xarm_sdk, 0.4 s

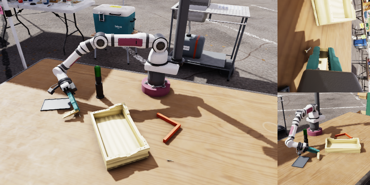R 361 -314 42, 58 69 -43, 54 7 84, 15. Camera 1044 201 688, -79 -23 -56, -29 96 2
arm.set_servo_cartesian([360.7, -313.9, 42.4, 117.0, -19.6, 130.2])
arm.set_gripper_position(164)

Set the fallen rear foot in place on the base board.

arm.set_servo_cartesian([364.4, -318.2, 42.4, 117.1, -19.5, 130.1])
arm.set_gripper_position(0)
